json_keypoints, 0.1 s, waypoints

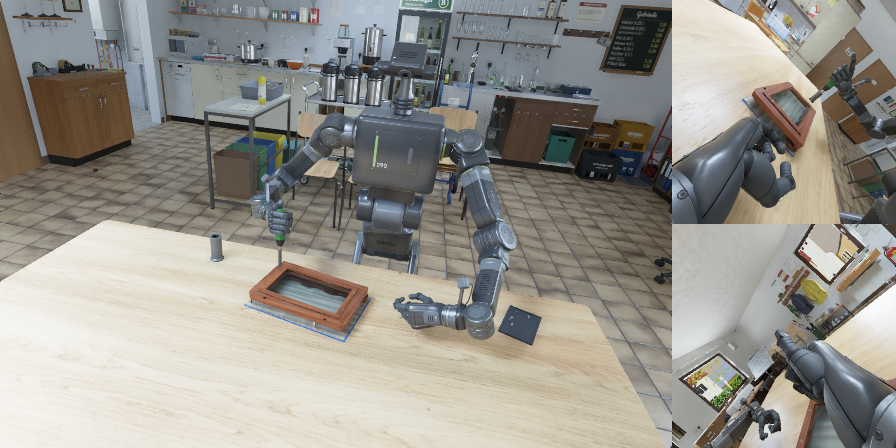R 369 -234 247, 15 99 7, 97 -16 18, 0, tips 65 95 79, 22 43 72, 5 38 68, -11 36 68, -27 37 70. L 423 105 82, -83 -49 -25, -54 83 16, 4, tips 18 -33 106, 18 -61 108, 6 -43 74, -10 -40 66, -21 -39 59. Base. Camera 1392 79 779, -87 -17 -45, -23 97 7
{"right": {"points": [350.7, -352.4, 239.1, 359.2, -232.5, 245.5, 378.6, -235.7, 249.1], "thumb": [65.4, 95.2, 79.5], "index": [21.7, 42.7, 72.0], "middle": [5.2, 37.7, 68.3], "ring": [-11.0, 35.7, 67.7], "little": [-27.1, 37.1, 70.4]}, "left": {"points": [523.3, 164.5, 111.6, 416.7, 115.4, 83.5, 429.6, 95.6, 79.7], "thumb": [17.6, -33.1, 106.3], "index": [18.4, -60.7, 108.1], "middle": [5.9, -43.4, 73.9], "ring": [-9.6, -40.2, 65.8], "little": [-21.3, -39.0, 59.5]}, "base": [0.0, 0.0, 0.000]}

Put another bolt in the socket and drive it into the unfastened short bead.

{"right": {"points": [351.0, -351.7, 238.3, 359.4, -231.7, 244.0, 378.8, -234.9, 247.7], "thumb": [64.1, 96.0, 79.6], "index": [21.8, 43.3, 69.0], "middle": [4.6, 39.9, 63.7], "ring": [-11.3, 37.9, 63.1], "little": [-27.3, 38.3, 68.1]}, "left": {"points": [523.2, 165.0, 111.8, 417.1, 115.3, 83.4, 429.6, 96.2, 79.7], "thumb": [17.7, -33.6, 105.9], "index": [18.4, -60.6, 107.5], "middle": [6.2, -43.1, 72.7], "ring": [-9.7, -39.9, 65.3], "little": [-21.2, -39.0, 59.4]}, "base": [0.2, 0.8, 0.000]}
